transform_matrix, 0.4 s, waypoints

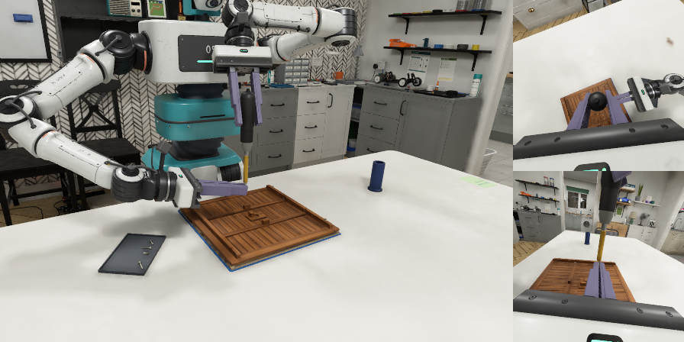R 428 -57 120, 10 98 -19, 99 -11 -1, 2. L 438 -47 290, 48 -12 -87, -24 -97 0, 34. Base. Camera 1107 -431 457, -80 49 -35, 51 86 3
right matrix: 0.030 0.994 0.103 0.428 0.189 -0.106 0.976 -0.057 0.981 -0.010 -0.192 0.120; gripper: 0.002
left matrix: 0.846 -0.241 0.475 0.438 -0.208 -0.971 -0.121 -0.047 0.491 0.004 -0.871 0.290; gripper: 0.034
base: 0.000 0.000 0.000

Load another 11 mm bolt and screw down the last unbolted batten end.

right matrix: 0.029 0.994 0.104 0.426 0.188 -0.107 0.976 -0.057 0.982 -0.009 -0.191 0.121; gripper: 0.000
left matrix: 0.844 -0.244 0.478 0.439 -0.215 -0.970 -0.116 -0.047 0.492 -0.004 -0.871 0.291; gripper: 0.000
